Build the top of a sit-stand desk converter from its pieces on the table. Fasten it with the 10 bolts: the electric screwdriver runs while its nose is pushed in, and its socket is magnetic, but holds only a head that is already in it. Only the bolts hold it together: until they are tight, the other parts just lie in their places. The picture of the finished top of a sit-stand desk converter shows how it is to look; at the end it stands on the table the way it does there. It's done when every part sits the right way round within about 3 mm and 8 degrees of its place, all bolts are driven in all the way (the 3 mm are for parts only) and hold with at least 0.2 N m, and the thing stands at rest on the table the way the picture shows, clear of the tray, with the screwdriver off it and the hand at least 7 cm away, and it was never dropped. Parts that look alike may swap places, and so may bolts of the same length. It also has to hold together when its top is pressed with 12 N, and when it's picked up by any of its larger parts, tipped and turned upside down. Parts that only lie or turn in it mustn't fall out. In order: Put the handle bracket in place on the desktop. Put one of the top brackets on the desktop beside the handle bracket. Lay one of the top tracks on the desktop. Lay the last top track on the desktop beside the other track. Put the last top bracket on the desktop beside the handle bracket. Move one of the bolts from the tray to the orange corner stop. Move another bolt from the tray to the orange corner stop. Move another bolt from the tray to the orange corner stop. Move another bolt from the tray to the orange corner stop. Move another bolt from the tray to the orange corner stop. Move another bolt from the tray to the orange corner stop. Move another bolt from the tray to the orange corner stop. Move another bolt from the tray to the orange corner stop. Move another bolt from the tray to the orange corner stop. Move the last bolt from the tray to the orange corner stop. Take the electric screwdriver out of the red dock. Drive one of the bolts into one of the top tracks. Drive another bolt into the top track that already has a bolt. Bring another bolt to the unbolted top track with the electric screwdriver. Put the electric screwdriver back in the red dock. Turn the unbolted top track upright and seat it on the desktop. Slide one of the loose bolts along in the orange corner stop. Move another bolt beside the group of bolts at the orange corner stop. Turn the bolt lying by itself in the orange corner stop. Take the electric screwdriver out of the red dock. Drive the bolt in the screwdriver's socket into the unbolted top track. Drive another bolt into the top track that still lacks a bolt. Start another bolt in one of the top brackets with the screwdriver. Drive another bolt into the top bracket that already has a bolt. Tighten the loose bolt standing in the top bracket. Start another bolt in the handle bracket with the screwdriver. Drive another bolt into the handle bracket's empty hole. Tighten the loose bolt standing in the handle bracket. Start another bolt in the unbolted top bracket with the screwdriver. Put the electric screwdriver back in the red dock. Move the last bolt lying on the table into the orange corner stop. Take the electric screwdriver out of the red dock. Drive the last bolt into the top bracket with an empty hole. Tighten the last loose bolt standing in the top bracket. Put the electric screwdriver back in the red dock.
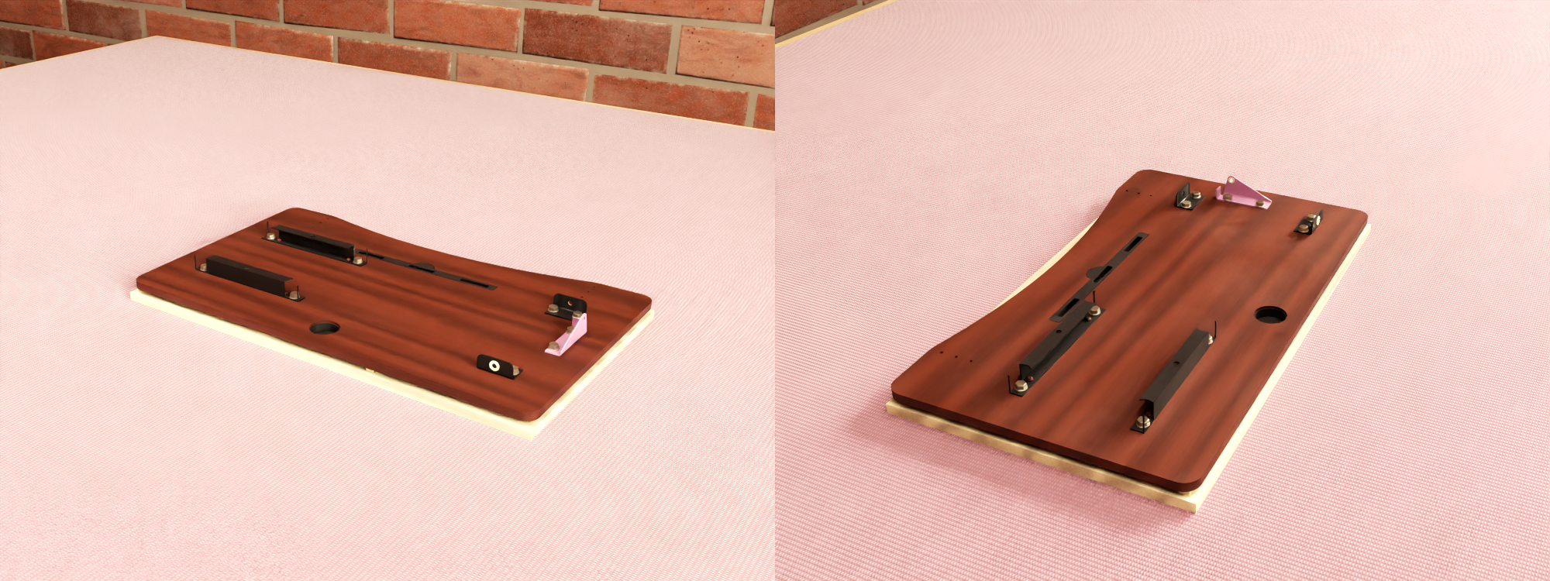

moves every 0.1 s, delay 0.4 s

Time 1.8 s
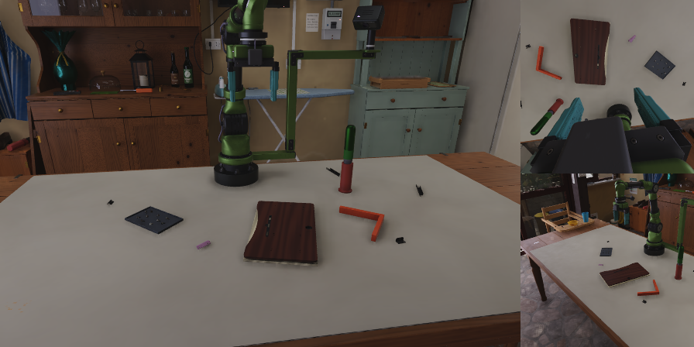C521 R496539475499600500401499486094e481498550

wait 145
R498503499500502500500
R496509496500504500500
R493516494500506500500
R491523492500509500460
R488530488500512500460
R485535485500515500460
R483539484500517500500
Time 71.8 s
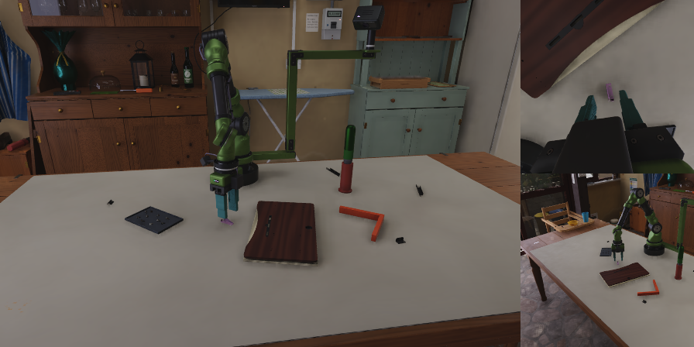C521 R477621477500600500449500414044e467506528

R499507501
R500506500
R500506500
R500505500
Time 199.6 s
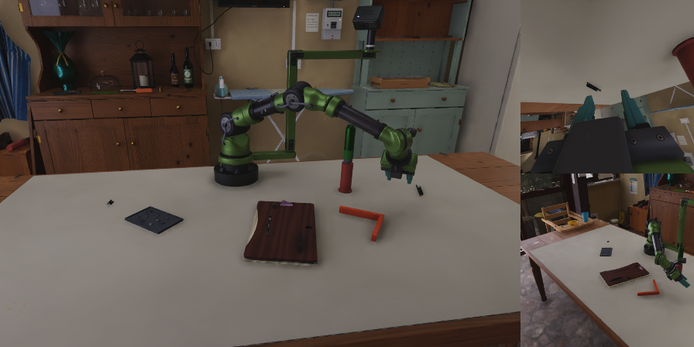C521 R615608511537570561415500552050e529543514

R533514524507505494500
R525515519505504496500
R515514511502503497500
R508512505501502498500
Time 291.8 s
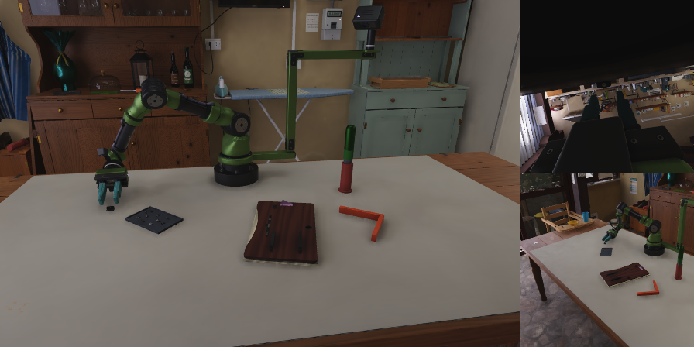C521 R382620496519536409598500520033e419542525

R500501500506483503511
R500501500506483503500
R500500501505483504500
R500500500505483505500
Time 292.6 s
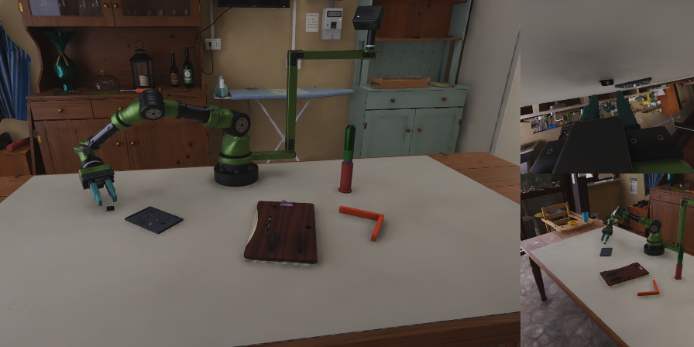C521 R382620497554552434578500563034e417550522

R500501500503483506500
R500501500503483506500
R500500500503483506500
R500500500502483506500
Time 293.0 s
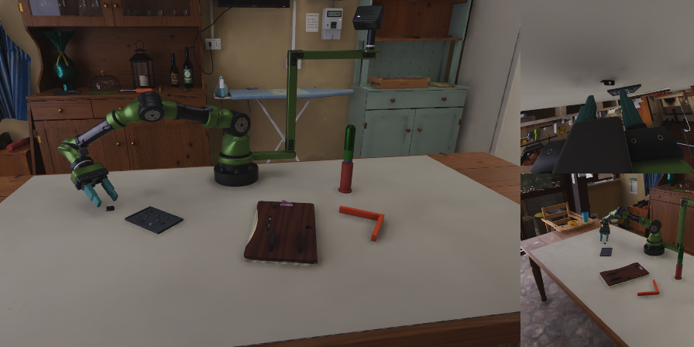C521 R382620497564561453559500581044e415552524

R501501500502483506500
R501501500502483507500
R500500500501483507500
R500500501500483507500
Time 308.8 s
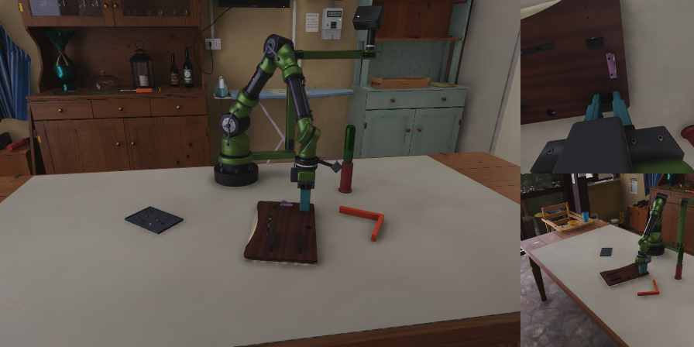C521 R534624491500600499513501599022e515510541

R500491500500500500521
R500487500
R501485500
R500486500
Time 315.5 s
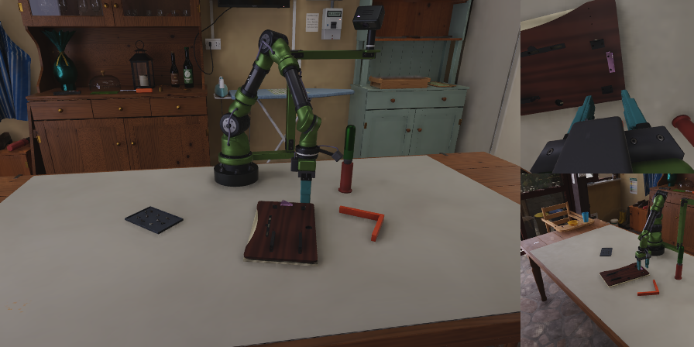C521 R534616491500600499513501599050e511507544

R477486476500490500460
R470488472500487500500
R464490469500485500500
R460493468500484500500
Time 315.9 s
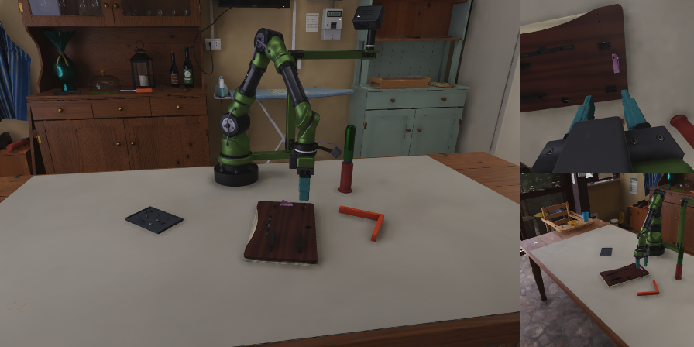C521 R532612488500600499508501600050e508505543

R457495470500484500500
R456496472500484501500
R455497474500484501500
R454499477500484500500
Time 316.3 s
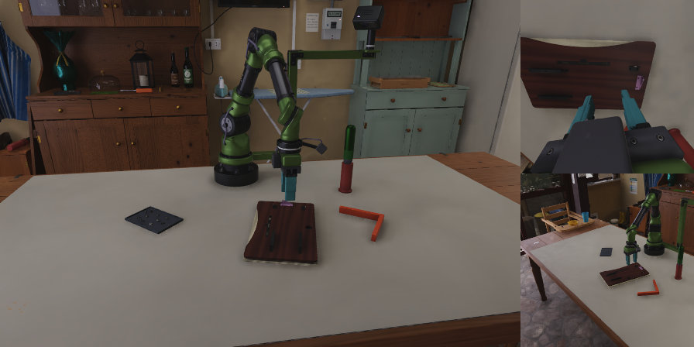C521 R518607476500600500488500599045e502505538

R452500480499484500500
R451500482499484500500
R450501485500485500500
R450503490500485501500
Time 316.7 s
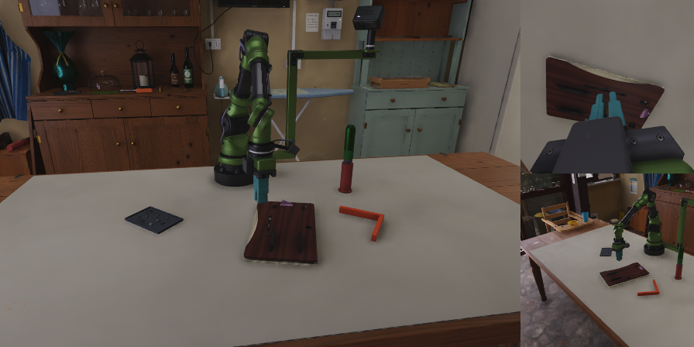C521 R498605464500600500464500593010e497506531

R450503493500485501500
R449503495500485500500
R448503498500485500500
R448504500500486500500
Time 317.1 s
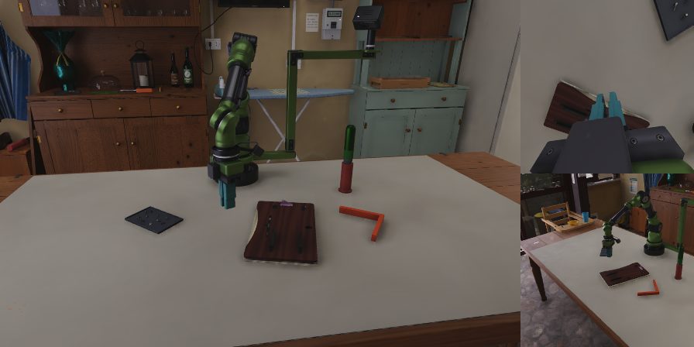C521 R476606457500600500444500583010e489509524

R448505503500486500500
R448505506499486501500
R449506509499486501500
R451509511500486500500
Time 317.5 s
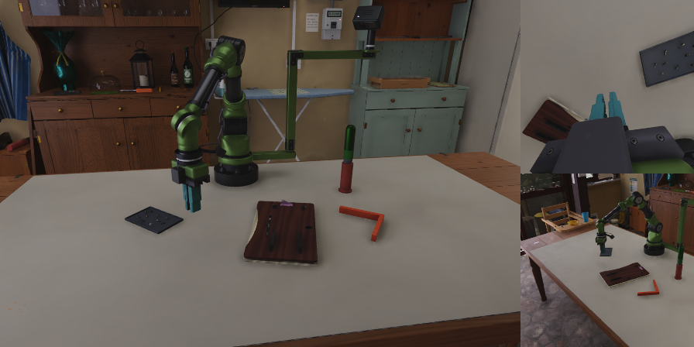C521 R453607456500600500426499568010e479511519

R456513512500488500500
R463515510500490501500
R473515508500492501500
R483513505500495500500
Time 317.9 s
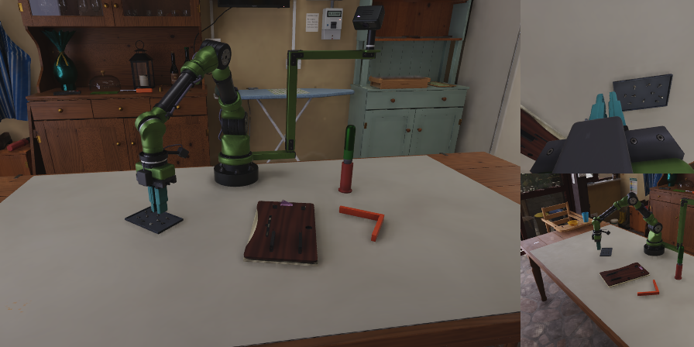C521 R430610460499600500414500551010e468513517

R492510502
hold
R500501500
hold
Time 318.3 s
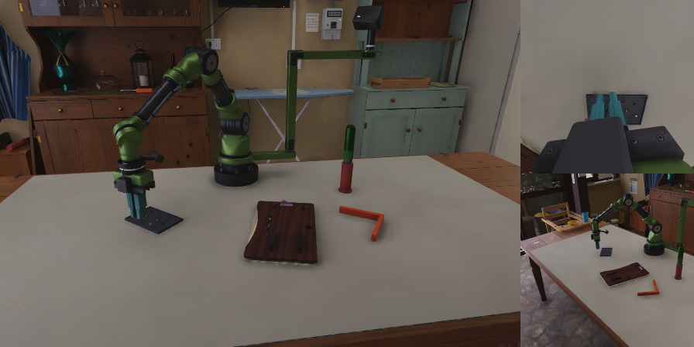C521 R416616464499600500407499538010e459517515

R500500500
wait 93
R502500501499502501500
R504500503499505502500
R506499504499509502500
R507500505499511502500
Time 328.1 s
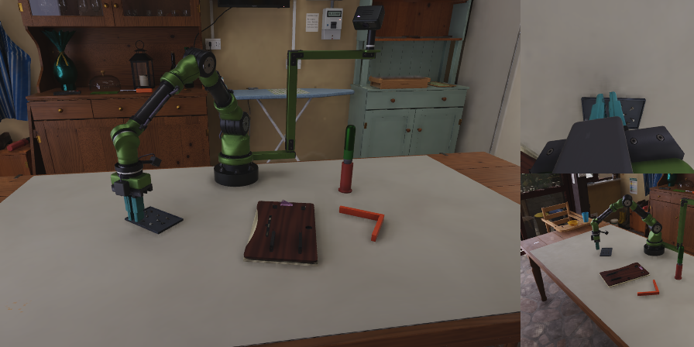C521 R414618464499600500407499537010e457518514

R510501505498514504500
R512502506498516504500
R512501507499517504500
R511501508499517505500
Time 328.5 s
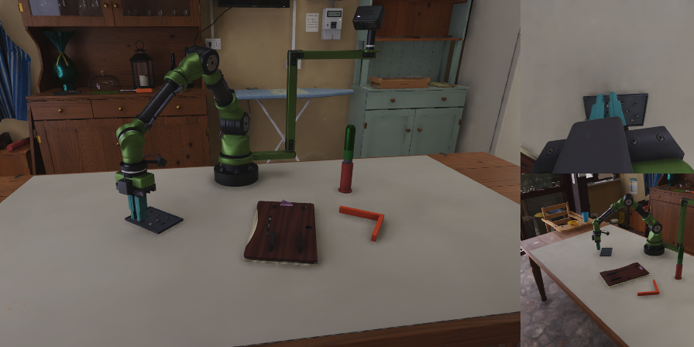C521 R417618466497600499411498546010e459517515

R511502508499516505500
R511503507500515504500
R510504506500513504500
R507504504500511503500
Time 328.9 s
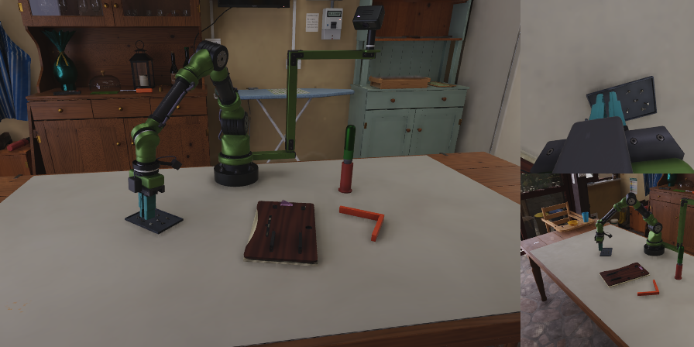C521 R421619468491600498423494564010e466514516

R505504502500507502500
R503504502501504501500
hold
R500500500500501500500
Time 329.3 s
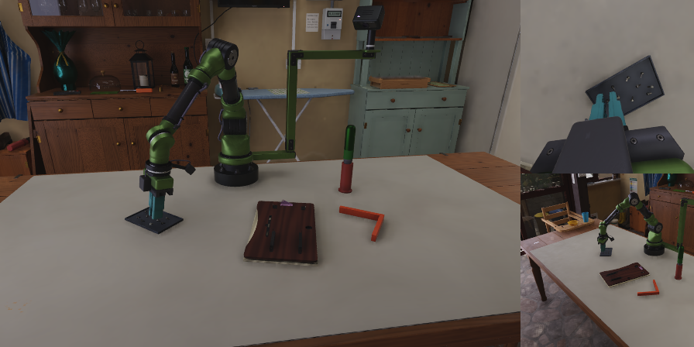C521 R426620471483599500442490581010e473513516

hold
hold
hold
hold
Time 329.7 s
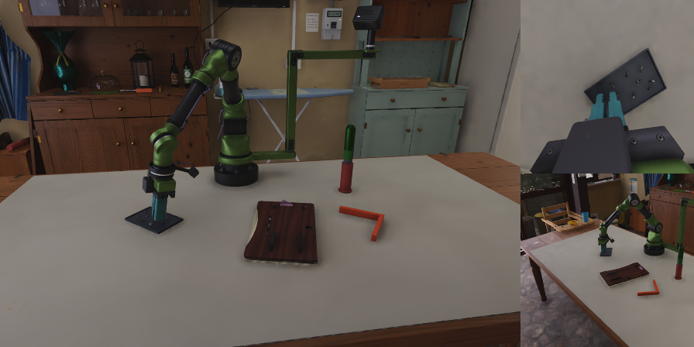C521 R427621472482598502447489584010e476514515

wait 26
R500501500
R500505500
R500509501
R500510501
R500508501
R500507500
R500506500
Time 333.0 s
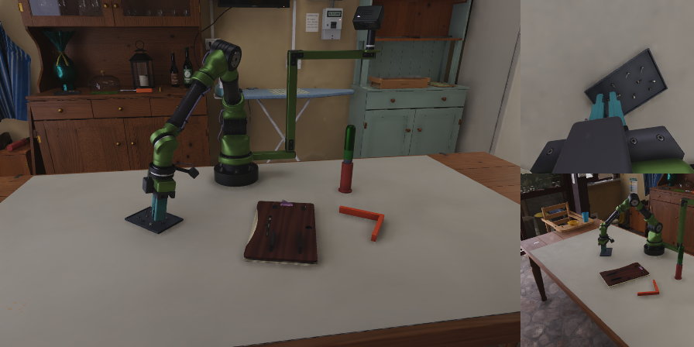C521 R427622472482598501447489584010e476514515

hold
R500501500500500500497
hold
hold
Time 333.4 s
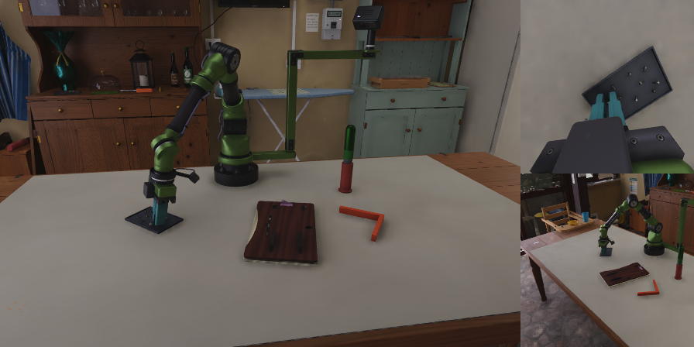C521 R427626472482598502447489584010e475516513

hold
hold
hold
hold
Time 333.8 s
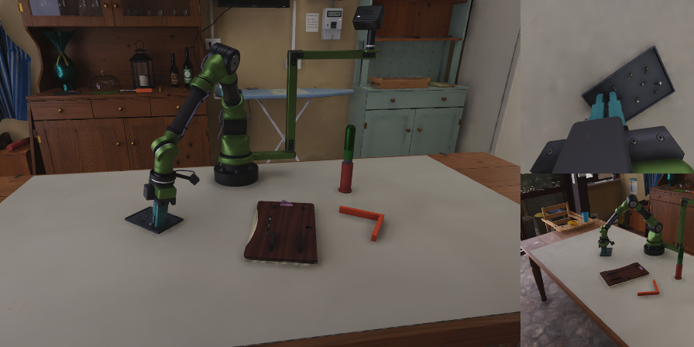C521 R427627472482598501447489584010e475516512

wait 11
R500498500
R500494500
R503491500500499500500
R510490501
R520491503500498500500
R530492504500496500500
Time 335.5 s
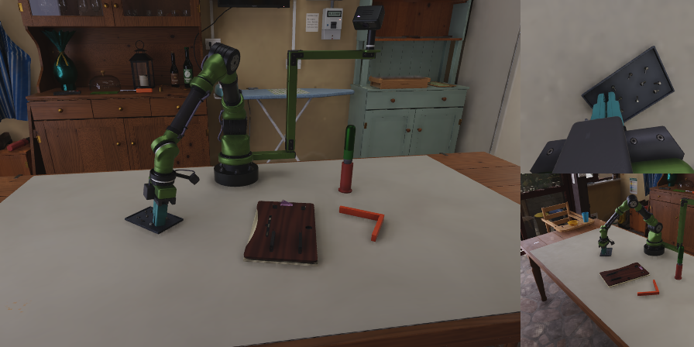C521 R427626472482598502447489584006e475516513

R539493504500496500500
R546494504500495500500
R549495504500494500500
R550496505501495500500
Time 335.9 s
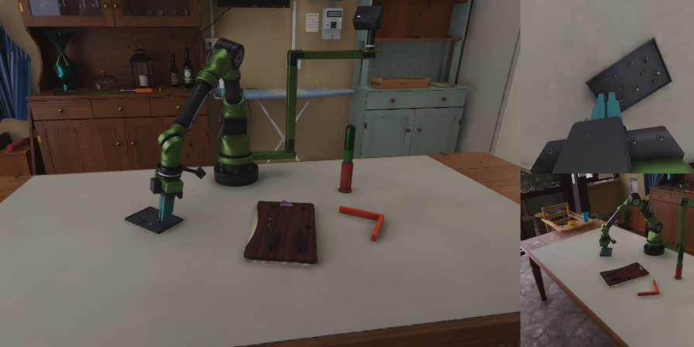C521 R433622473482598501445489583006e478513516

R550497506501495500500
R550497506500494499500
R550498506500494499500
R550499506500495500500
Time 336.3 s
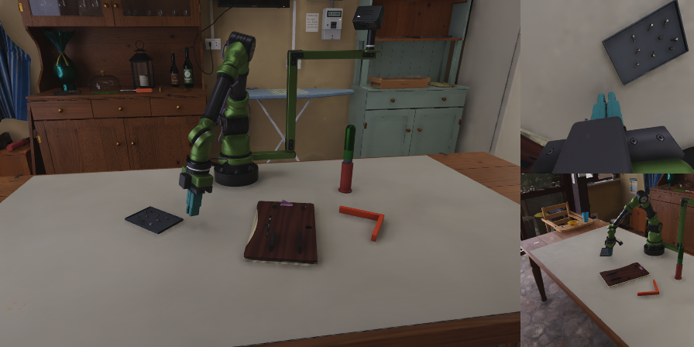C521 R454619474482598499438489578006e487508524

R550500506500495500500
R549500506500494499500
R549499506500494499500
R549500506500494500500
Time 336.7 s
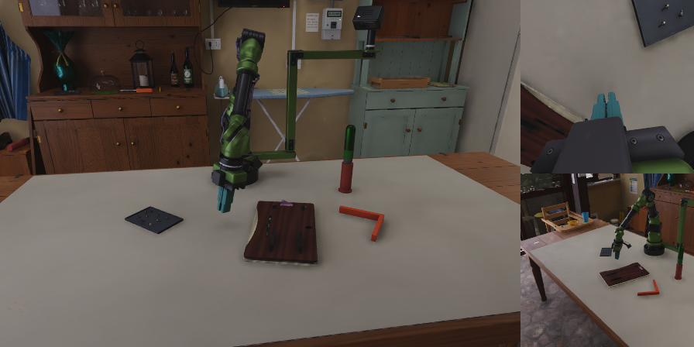C521 R476618476482598498432489572006e494506530

R550501506501494500500
R550501506501495500500
R550501505500495500500
R550500505500494499500
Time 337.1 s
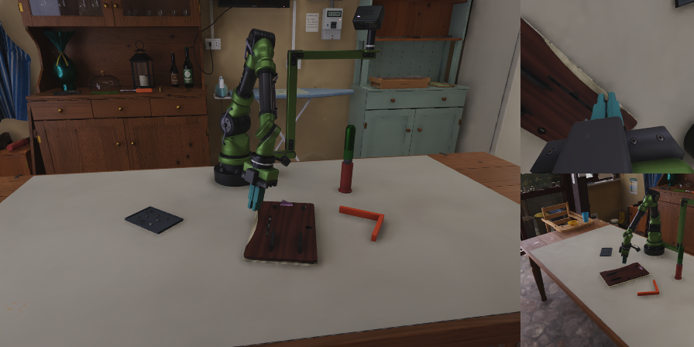C521 R495618478483598496427490567006e501506535

R550500506500494499500
R549501506500494500500
R549502506500494500500
R548503505500495499500
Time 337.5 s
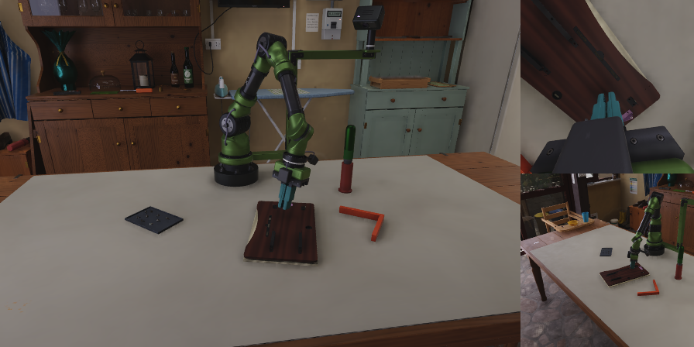C521 R520618481482598495421489560006e509509537

R545504504500495499500e516513496
R538505503500495500500
R529505502500497500500
R520506502500498499500
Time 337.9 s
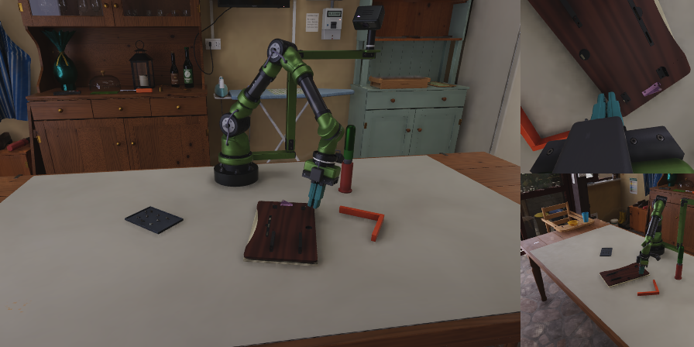C521 R542619483483598493415489552006e518513538

R512505501
R506503500
hold
R500500500
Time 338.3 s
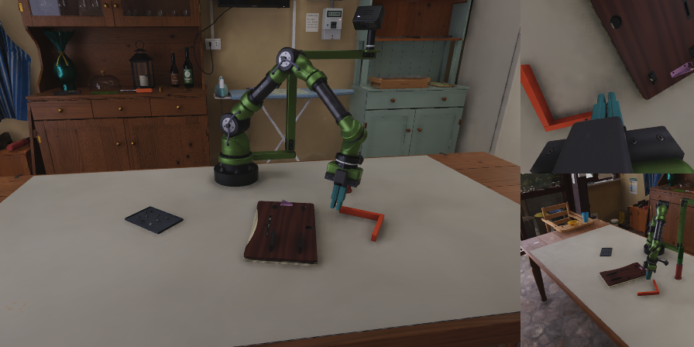C521 R558621484484598493413489547006e525519536

hold
hold
hold
hold
R500500500500499500500
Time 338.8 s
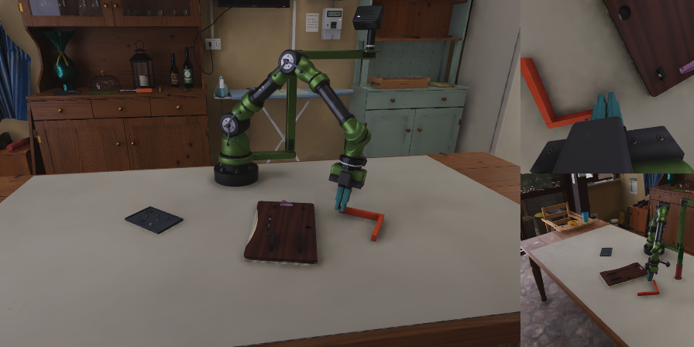C521 R560622484484599493412490547006e527521536

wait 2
R500501500
R499505502
R498509503
R499509503
R500508502
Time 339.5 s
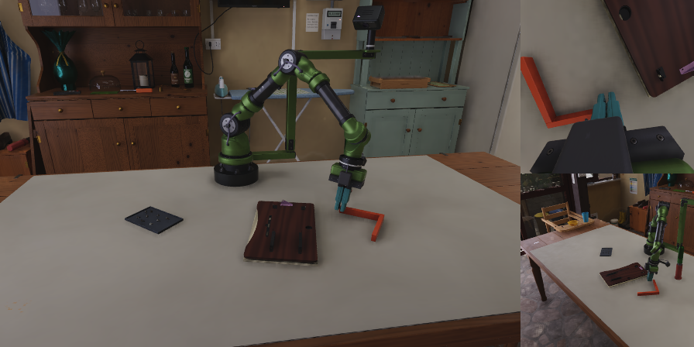C521 R560622484484599492412490546006e527520536

R501507502
R500505501
R500503500
R500501500500500500504
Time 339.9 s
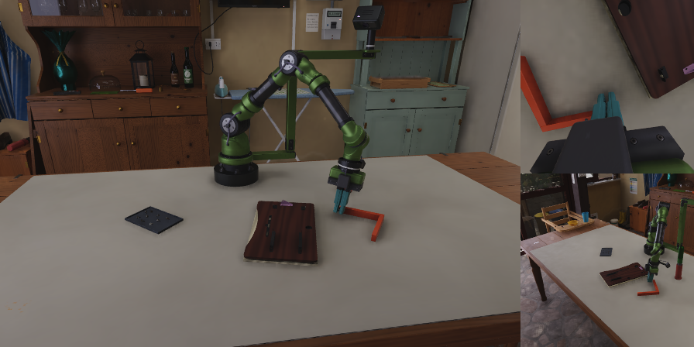C521 R559625485485599492412490546006e527521536

hold
R500499500
R500497500
R500494500
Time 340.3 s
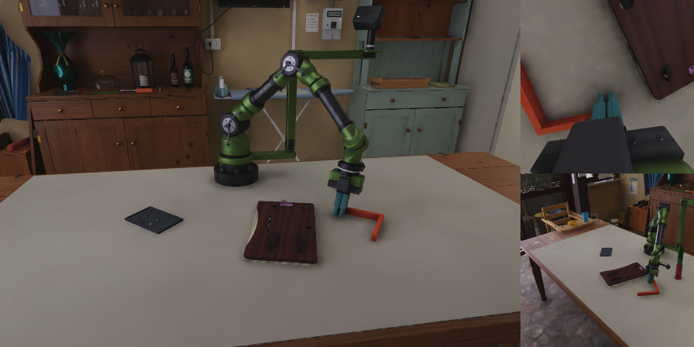C521 R560628486484598493412490546006e528522535

R500494500
R500495500
hold
hold
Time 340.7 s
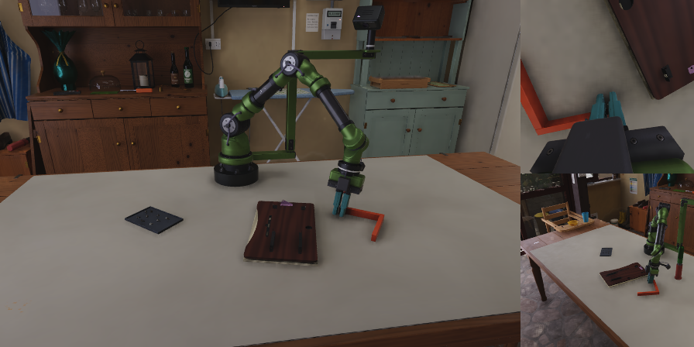C521 R560627486484598493412490546010e528522535

hold
hold
hold
hold
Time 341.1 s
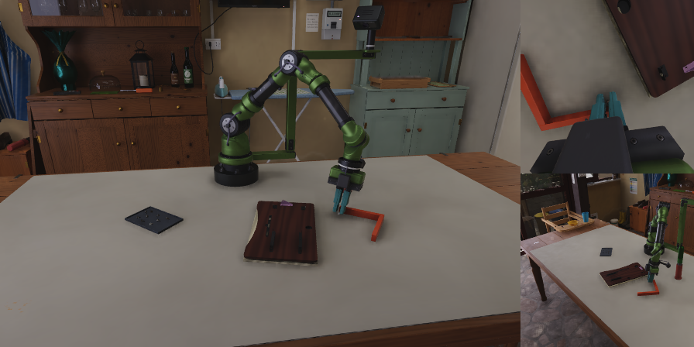C521 R560625486484599493412490546010e527521536

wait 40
R500498499
R498494498
R494489495500498500500
R487487489500496500500
R479487483500493499500
R470487478501491499500
R464489474501489499500
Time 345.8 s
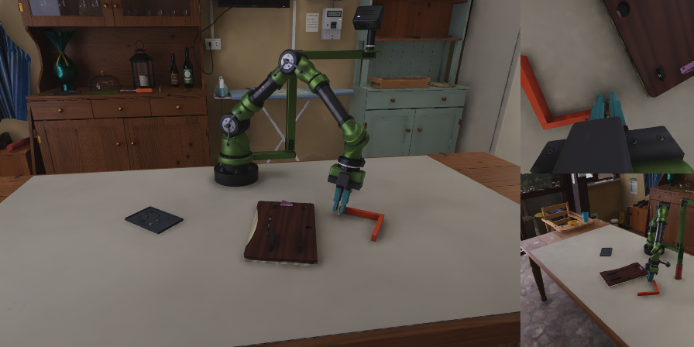C521 R559623485484598492412490546010e527520536

R460490474501487499500
R458490476501487499500
R457493478501487499500
R455496481501487499500
